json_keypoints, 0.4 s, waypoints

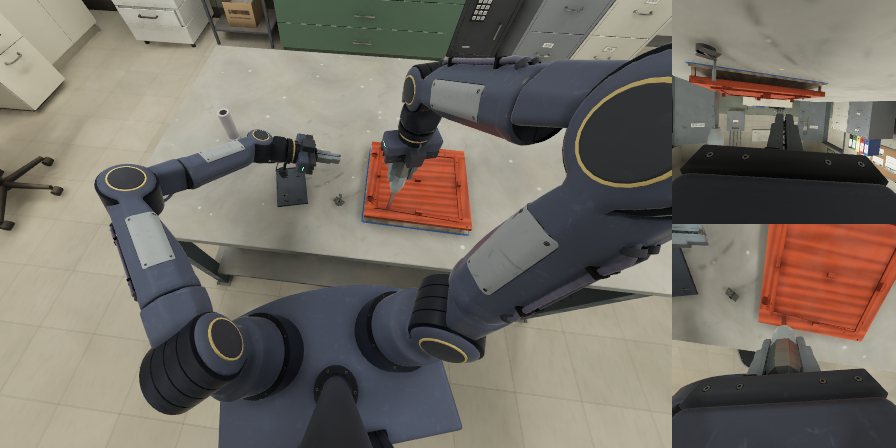R 389 -221 201, 0 0 -100, -2 -100 0, 34. L 559 -93 90, -3 -94 -35, 100 -3 1, 2. Base. Camera 35 -10 690, 45 -7 -89, -16 -99 0
{"right": {"points": [389.4, -221.4, 321.4, 389.4, -194.3, 201.4, 388.5, -248.5, 201.4]}, "left": {"points": [561.8, 19.8, 131.8, 569.5, -92.9, 89.9, 547.7, -92.2, 89.6]}, "base": [0.0, 0.0, 0.000]}

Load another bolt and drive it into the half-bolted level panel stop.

{"right": {"points": [388.9, -222.5, 318.8, 389.0, -211.6, 198.8, 388.7, -232.7, 198.8]}, "left": {"points": [562.1, 8.4, 117.8, 570.1, -109.8, 95.7, 550.1, -109.4, 95.7]}, "base": [-0.1, 0.1, 0.000]}
